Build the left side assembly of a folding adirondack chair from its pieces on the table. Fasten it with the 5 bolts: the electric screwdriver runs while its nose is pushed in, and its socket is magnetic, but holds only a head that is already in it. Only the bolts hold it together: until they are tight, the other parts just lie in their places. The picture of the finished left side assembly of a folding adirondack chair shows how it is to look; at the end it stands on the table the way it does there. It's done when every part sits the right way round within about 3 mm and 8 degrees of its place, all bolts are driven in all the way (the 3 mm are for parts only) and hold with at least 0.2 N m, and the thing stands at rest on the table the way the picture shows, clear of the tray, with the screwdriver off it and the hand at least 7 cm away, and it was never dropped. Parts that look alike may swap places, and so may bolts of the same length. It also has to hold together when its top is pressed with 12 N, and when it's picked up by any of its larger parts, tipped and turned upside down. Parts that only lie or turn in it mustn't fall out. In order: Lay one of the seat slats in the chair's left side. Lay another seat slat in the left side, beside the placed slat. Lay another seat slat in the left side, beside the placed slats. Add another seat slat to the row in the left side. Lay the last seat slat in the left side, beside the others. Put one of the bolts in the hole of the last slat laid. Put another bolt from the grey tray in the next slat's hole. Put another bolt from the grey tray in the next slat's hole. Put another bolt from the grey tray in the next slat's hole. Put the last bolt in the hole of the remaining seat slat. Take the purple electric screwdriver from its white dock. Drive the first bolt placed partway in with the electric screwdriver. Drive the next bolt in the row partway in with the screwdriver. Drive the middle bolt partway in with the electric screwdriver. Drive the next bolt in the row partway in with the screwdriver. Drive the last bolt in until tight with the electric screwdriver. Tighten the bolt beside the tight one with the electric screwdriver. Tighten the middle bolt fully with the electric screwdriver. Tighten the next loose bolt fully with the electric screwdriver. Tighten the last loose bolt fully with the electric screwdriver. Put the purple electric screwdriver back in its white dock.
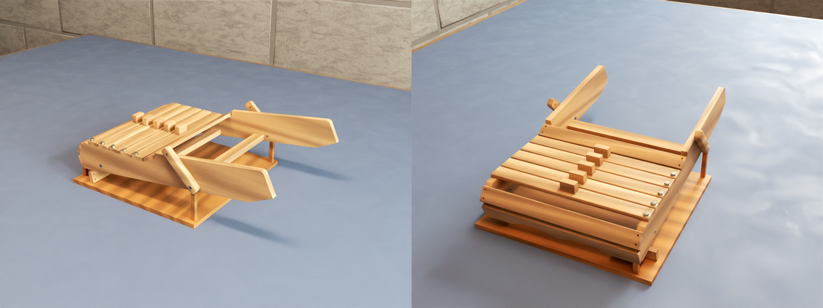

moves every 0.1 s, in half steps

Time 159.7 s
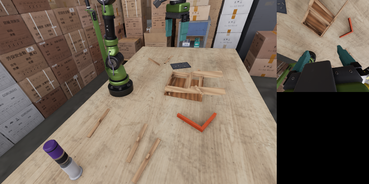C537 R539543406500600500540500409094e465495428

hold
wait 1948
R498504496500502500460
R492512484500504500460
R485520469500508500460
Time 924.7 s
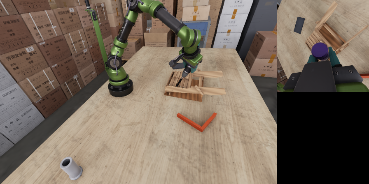C537 R561583404527582551555531422039e498506429

R497488500500500500500
R496484499500500497500
R489480502498500489500
R478478504497500480500
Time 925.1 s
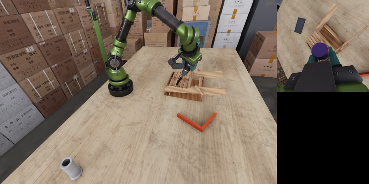C537 R559580404529581550556528422039e494504429

R468476507497500473500
R460478508497500470500
R457482508497500470500
R459484509497498473500
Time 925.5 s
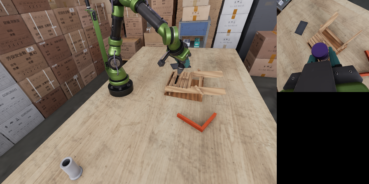C537 R551576406547574548560514421039e476497428

R463488507498498476500
R470494508497500480500
R481496506498500486500
R488498503500500490500
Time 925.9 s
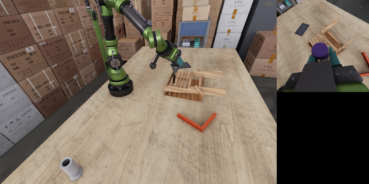C537 R545574407557568547561502421039e462495425

R492500501
R497502500500500497500
R500502500
hold
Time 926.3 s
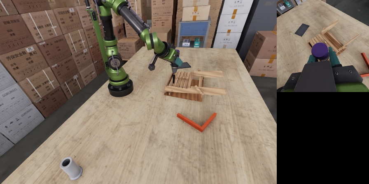C537 R544575408559566547561501421039e461495425

hold
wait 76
R500502500
R500504500
R497506500
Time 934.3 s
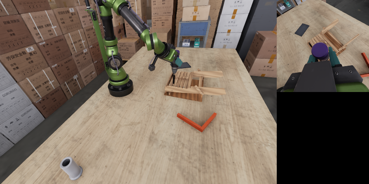C537 R544576408559566547561501421039e462495425

R497506500
R498504499
R498504499
R500504500
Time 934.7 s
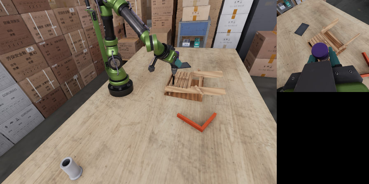C537 R543577408559566547561501421039e463495425

R500504500
R498504499
R498504499
R500504500
